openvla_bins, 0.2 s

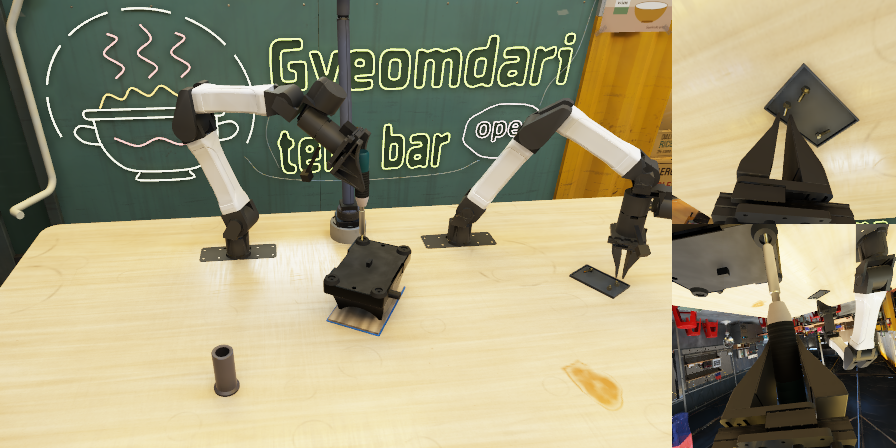R 59 -88 1186, 78 63 2, 34 -45 83, 32. L 682 118 1270, 3 88 47, -92 -17 36, 11. Camera 761, 1 -87 -49

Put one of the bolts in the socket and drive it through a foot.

129 128 128 128 128 129 73 128 128 128 128 128 128 39
